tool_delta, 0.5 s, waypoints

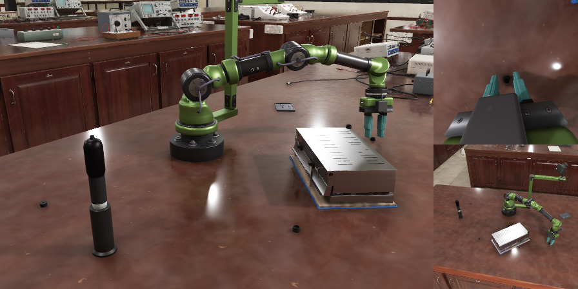R 535 454 1305, 2 99 -17, -99 0 -12, 34. Camera 479, 0 35 94, 100 0 0

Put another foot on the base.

R499500510500500500500
